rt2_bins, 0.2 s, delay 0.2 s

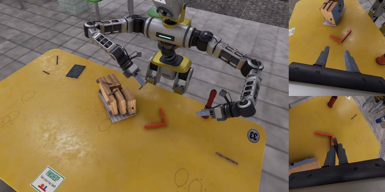R 418 12 272, -1 69 -72, 48 64 60, 9. L 437 349 238, 1 -80 -60, -85 32 -42, 42. Base. Camera 1108 380 1008, -61 -31 -73, -46 89 0

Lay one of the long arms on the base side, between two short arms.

0 132 102 108 84 124 137 255 134 157 105 161 137 143 158 128 128 128
